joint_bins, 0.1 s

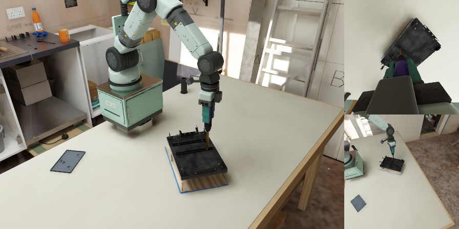R joints 3 34 5 101 -4 46 -11, 488 -29 236, -1 -1 -100, 26 -97 0, 35. Camera 1074 -875 838, -59 64 -50, 75 66 -3

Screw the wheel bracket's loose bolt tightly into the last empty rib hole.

128 129 126 121 129 135 131 67
